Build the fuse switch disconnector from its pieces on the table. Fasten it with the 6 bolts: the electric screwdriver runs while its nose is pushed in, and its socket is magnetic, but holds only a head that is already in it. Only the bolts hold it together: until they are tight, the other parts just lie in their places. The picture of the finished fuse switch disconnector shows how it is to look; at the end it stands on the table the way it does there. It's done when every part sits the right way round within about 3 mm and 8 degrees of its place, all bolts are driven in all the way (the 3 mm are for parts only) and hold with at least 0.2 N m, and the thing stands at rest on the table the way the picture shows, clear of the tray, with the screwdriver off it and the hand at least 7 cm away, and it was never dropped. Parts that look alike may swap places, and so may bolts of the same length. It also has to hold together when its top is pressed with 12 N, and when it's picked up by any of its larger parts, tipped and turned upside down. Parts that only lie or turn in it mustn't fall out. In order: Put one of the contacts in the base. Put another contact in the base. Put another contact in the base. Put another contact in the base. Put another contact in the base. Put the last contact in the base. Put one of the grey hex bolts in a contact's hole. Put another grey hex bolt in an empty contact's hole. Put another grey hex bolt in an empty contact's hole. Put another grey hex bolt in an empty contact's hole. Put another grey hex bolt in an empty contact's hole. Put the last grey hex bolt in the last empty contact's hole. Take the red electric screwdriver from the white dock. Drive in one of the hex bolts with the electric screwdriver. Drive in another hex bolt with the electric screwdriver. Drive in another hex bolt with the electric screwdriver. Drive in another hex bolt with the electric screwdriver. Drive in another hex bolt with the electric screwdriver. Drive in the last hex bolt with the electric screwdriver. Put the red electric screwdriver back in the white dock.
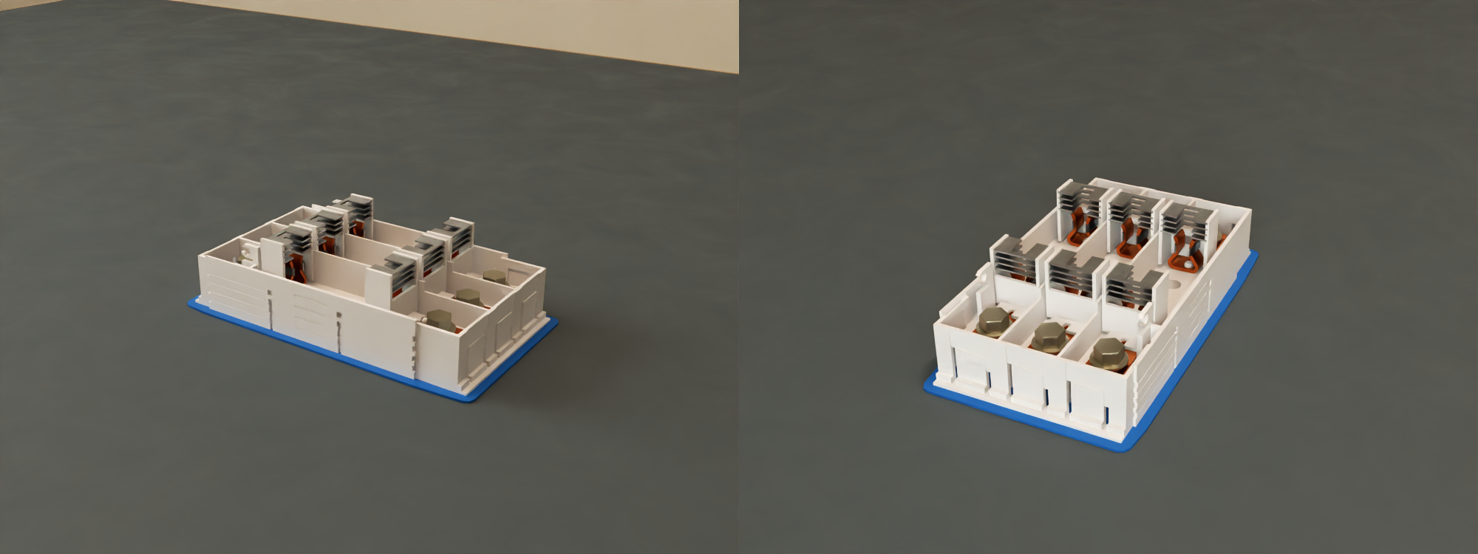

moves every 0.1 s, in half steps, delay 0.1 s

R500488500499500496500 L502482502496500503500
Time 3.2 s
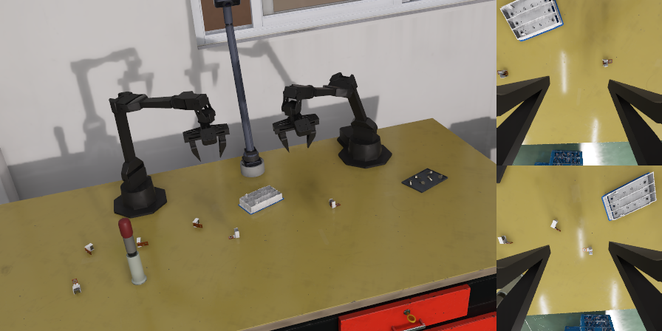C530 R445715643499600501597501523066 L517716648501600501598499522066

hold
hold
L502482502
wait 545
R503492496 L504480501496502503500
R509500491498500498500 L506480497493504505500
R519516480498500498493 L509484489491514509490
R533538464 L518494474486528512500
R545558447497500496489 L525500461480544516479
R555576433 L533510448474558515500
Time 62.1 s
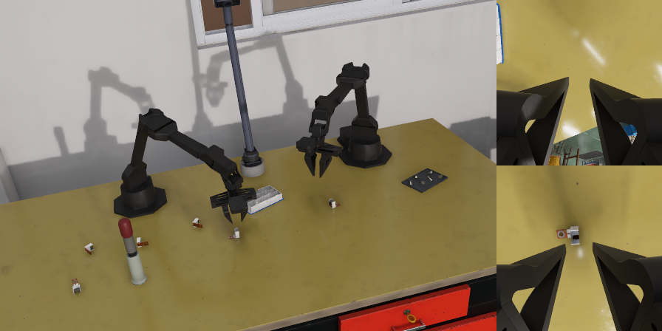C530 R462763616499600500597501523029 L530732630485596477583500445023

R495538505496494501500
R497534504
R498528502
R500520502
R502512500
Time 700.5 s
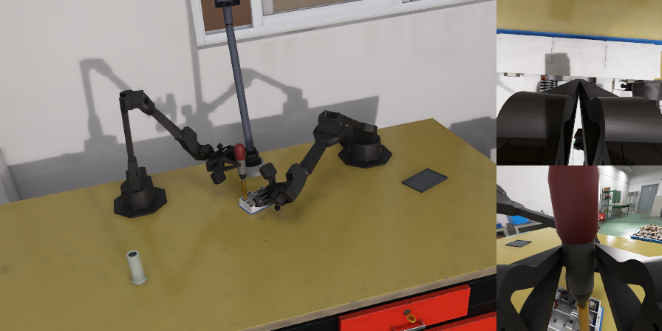C530 R472733665583499444444496417031 L479770666447547570420499440000

R500494500
R500496500498500498500
R500498500
R500500500500498500500
R500502500
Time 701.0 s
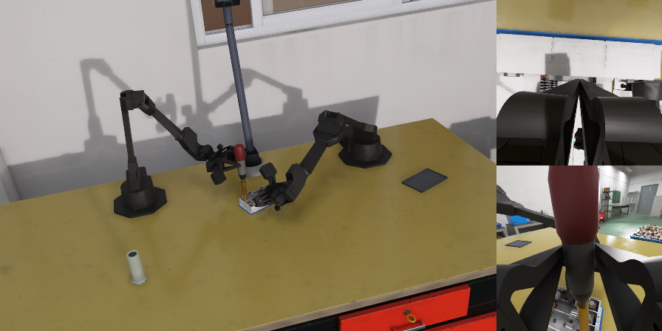C530 R472733665583499444444497417031 L479770666447547570420499440000

R500506498
R498508498502500502500
R498510498
R498512498
R498514498
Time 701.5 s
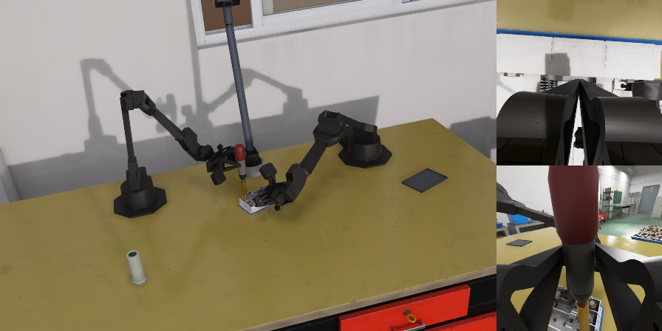C530 R472734665583499445445496417031 L479770666447547570420499440000

R498514498501500504500
hold
R498512498502500502500
hold
hold
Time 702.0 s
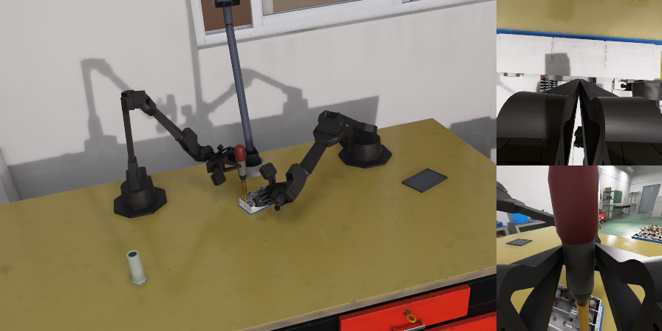C530 R472734665583499445445496417031 L479770666447547570420499440000

hold
hold
R496512497
hold
R496512497
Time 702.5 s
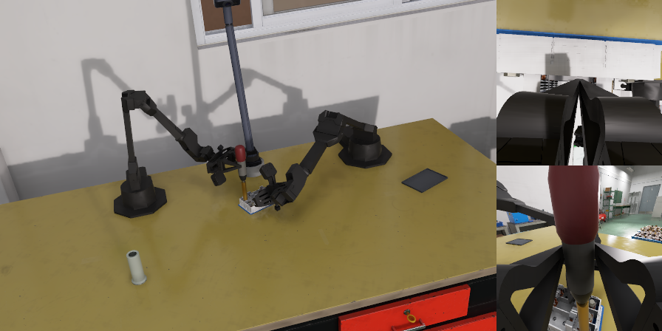C530 R473735665583499445445496417031 L479770666447547570420499440000

R496512497
hold
R496512497
hold
R496512497
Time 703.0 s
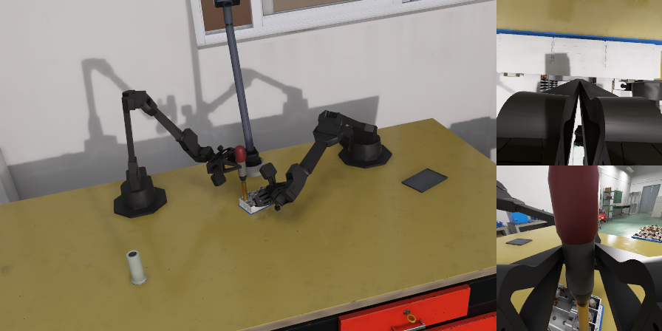C530 R472735665583499445445496417031 L479770666447547570420499440000

R496512497
R496512497
R496512497
R496512497
R496512497
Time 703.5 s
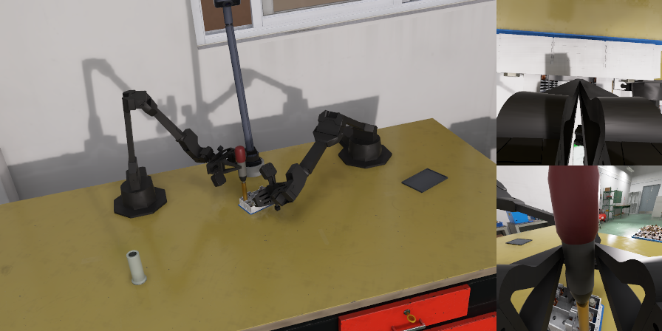C530 R472735665583499445445496417031 L479770666447547570420499440000

R496512497
R496512497
hold
hold
hold
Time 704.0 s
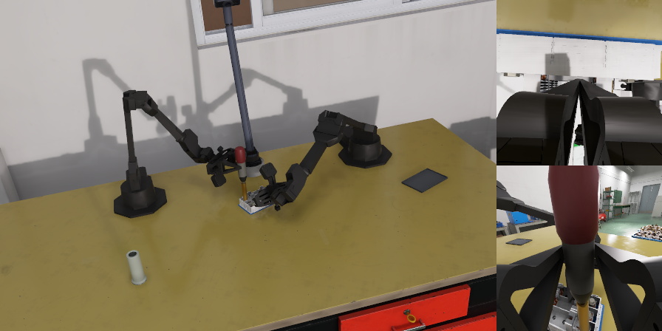C530 R472736665583499445445496417031 L479770666447547570420499440000

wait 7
R498506498
R496496499500500500500
R498486500501500496500
R500478500501500494500
R504472501501500492500
R504468501
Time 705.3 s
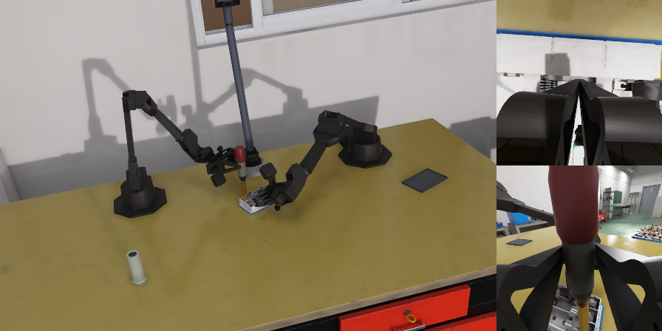C530 R472735665583499445445496417031 L479770666447547570420499440000

R504464499501502490500
R504462499500502488500
R504458501
R504454503498500486500
R504450503
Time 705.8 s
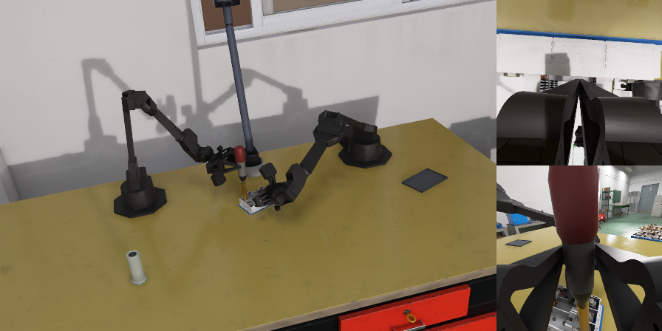C530 R472735665583499444444497417031 L479770666447547570420499440000

R504446503498500484500
R506444503
R506442503
R506440501
R506438501500500486500
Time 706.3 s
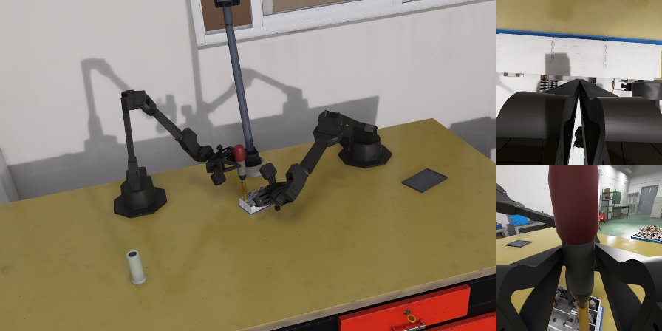C530 R472734665583498444444496417031 L479770666447547570420499440000

R504438501
R502446500501500492500
R502450500
R502454500
R504456501
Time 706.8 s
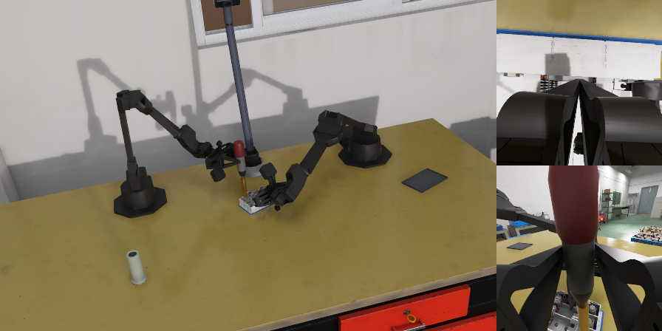C530 R472730665583498444444497417031 L479770666447547570420499440000

hold
R504460501499500490500
hold
hold
hold
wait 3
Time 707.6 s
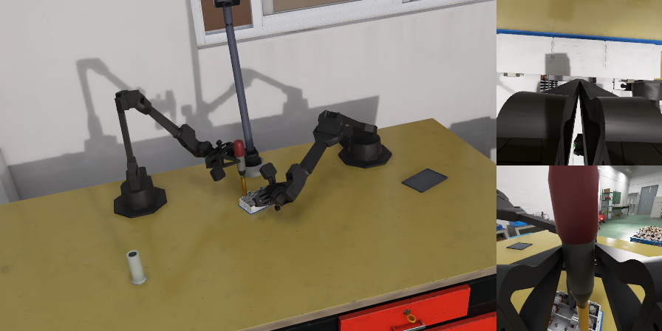C530 R472729665583498444444496417031 L479770666447547570420499440000

hold
hold
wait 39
R504468501
R508474497499500494500
R513478492497502496500
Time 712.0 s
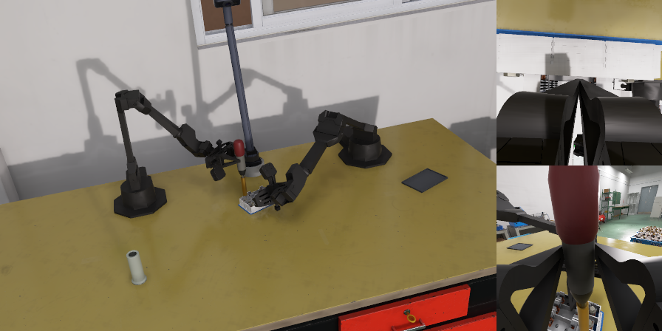C530 R472729665583498444444497417031 L479770666447547570420499440000

R524476483494506497500
R534474474492508499500
R541472465492510499500
R543470461492510499500
R539472465492510499500
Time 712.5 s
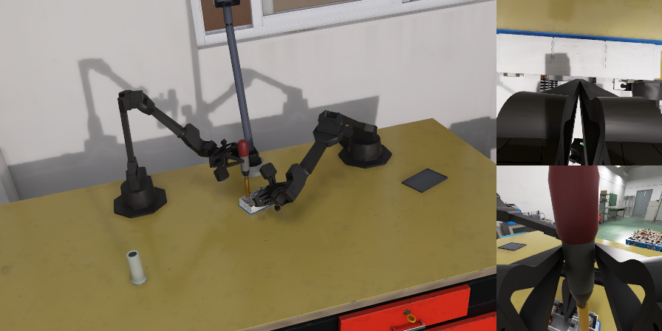C530 R477728661581498441441492420031 L479770666447547570420499440000

R532476472
R522478483497504496500
hold
hold
R508478499
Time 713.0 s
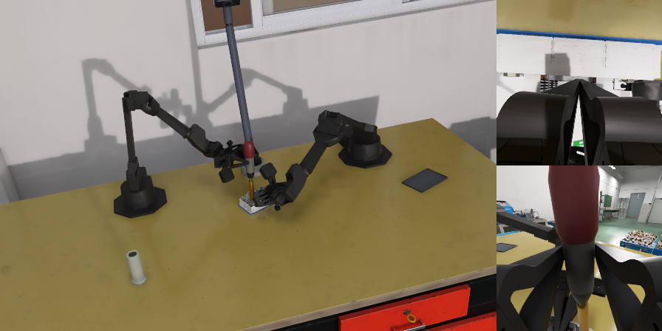C530 R481727657578498438438489422031 L479770666447547570420499440000

hold
hold
hold
hold
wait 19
R506486503497500494500
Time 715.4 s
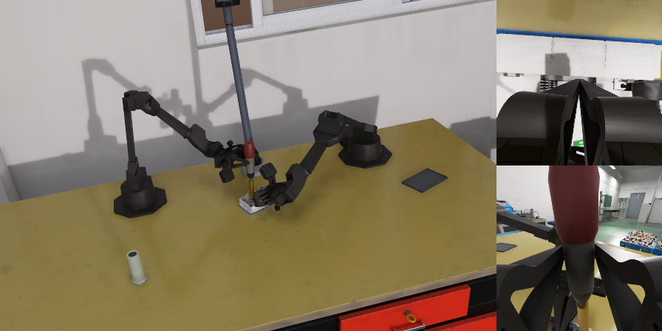C530 R481728657578498438438489422031 L479770666447547570420499440000

R503496504497498496500
R503502506
R503504506
R503504506
R503502506
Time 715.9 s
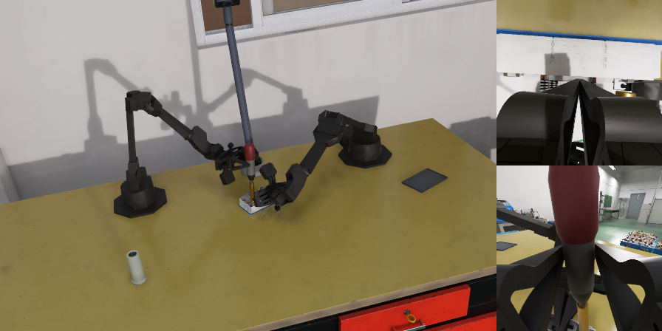C530 R481730657578498438438488422031 L479770666447547570420499440000

hold
R501494504
R500492500
R498492498496500497500
R497494494
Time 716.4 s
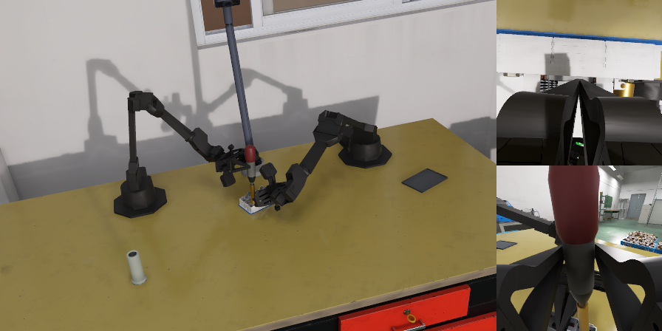C530 R481732657579497438438488422031 L479770666447547570420499440000

R497494490498502498500
R496496485498504500500
R494496483
R494496481
hold
hold
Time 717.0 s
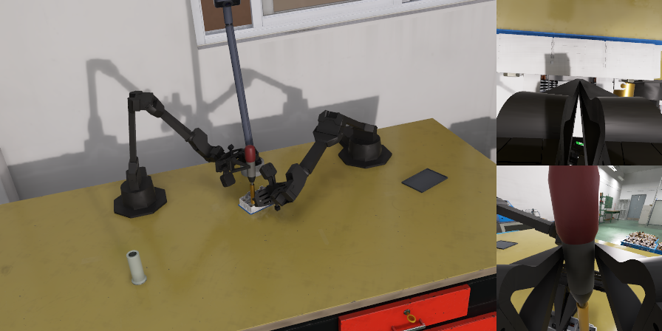C530 R481732657579497438439488422031 L479770666447547570420499440000

R494496481
hold
hold
hold
hold
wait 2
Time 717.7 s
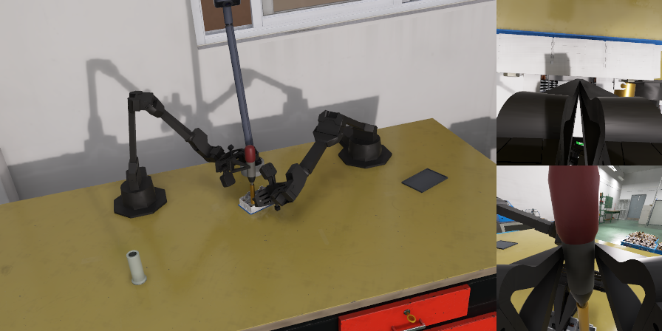C530 R481732657579497438439488422031 L479770666447547570420499440000

R494488483498504498500
R494474487499504494500
R497464492499502492500
R501454496499502490500
R502448500498500488500
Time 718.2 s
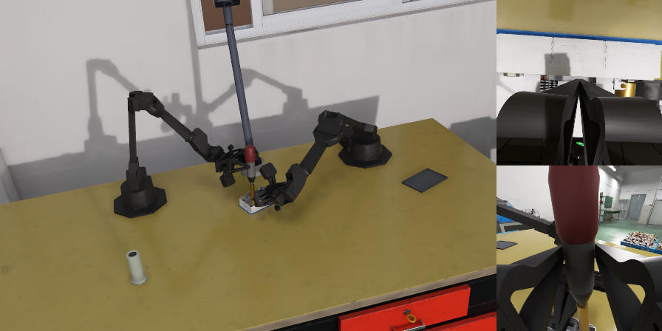C530 R481732657579497438438488422031 L479770666447547570420499440000

R503440504
R505436505
R505432505500498488500
R505436505
R505440505
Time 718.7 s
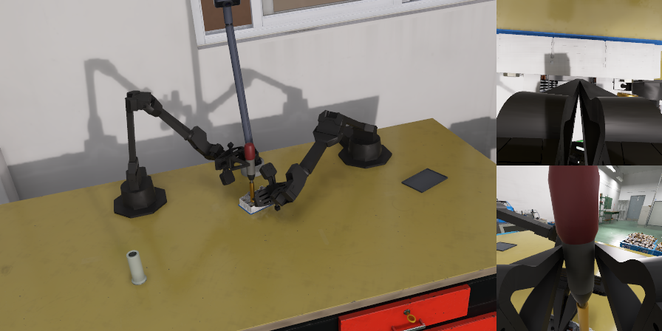C530 R481729657579497438438488422031 L479770666447547570420499440000

R503446504
R504450503499500490500
hold
R503454504
R503454504
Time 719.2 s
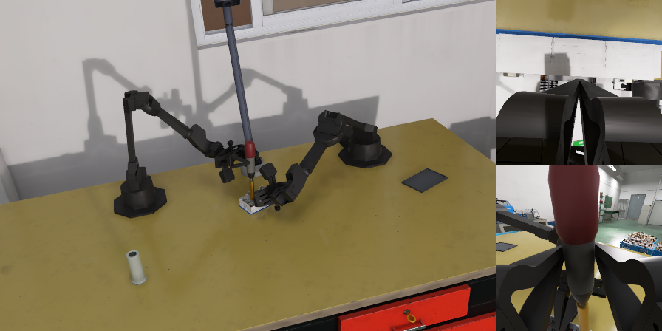C530 R481728657578498438438488422031 L479770666447547570420499440000

hold
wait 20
R501460504
R502472502499500492500
R499486504497500494500
R499492504
